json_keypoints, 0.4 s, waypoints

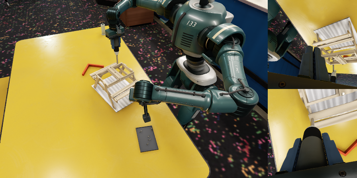R 397 -288 264, 0 1 -100, 97 25 0, 36. L 431 243 304, -29 -50 -81, 87 -50 1, 2. Base. Camera 667 712 885, -26 -66 -70, -93 37 0
{"right": {"points": [397.4, -288.7, 383.8, 370.4, -295.0, 263.8, 424.1, -280.9, 263.8]}, "left": {"points": [465.2, 303.2, 401.8, 440.2, 237.2, 304.2, 421.5, 248.0, 304.1]}, "base": [0.0, 0.0, 0.000]}

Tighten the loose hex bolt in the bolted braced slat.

{"right": {"points": [395.7, -289.2, 382.9, 388.7, -295.4, 262.8, 403.5, -281.9, 262.9]}, "left": {"points": [465.3, 302.9, 402.0, 439.6, 237.4, 304.3, 422.3, 247.4, 304.2]}, "base": [0.0, -0.1, 0.000]}
